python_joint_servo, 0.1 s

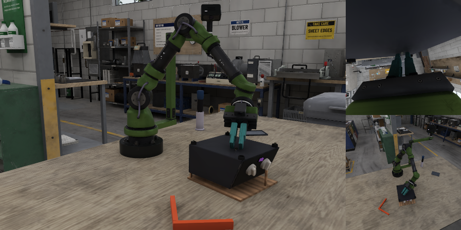R joints -35 29 -24 112 -73 60 109, 440 -60 132, 28 -75 -60, 93 36 0, 13. Camera 821 -805 378, -62 76 -20, 77 64 0
arm.servo_j([-0.618, 0.513, -0.427, 1.948, -1.278, 1.041, 1.904])
arm.gripper.move(0.013)

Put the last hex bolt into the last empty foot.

arm.servo_j([-0.626, 0.522, -0.429, 1.948, -1.286, 1.050, 1.910])
